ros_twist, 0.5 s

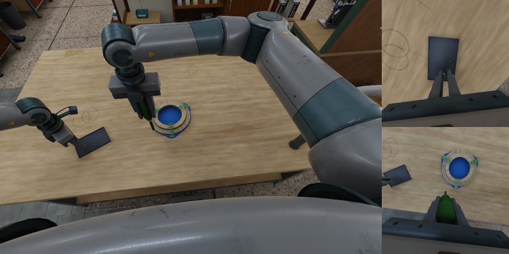R 467 109 229, 2 1 -100, 0 -100 -1, 34. L 471 445 33, 0 0 -100, -75 -67 0, 13. Camera 123 -4 704, 50 -6 -86, -11 -99 0

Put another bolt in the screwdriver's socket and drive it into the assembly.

right_twist: {linear: {x: 0.000, y: 0.000, z: 0.000}, angular: {x: 0.00, y: 0.00, z: 0.00}}
right_gripper: {position: 0.024}
left_twist: {linear: {x: -0.011, y: 0.001, z: 0.002}, angular: {x: 0.00, y: 0.00, z: 1.27}}
left_gripper: {position: 0.013}
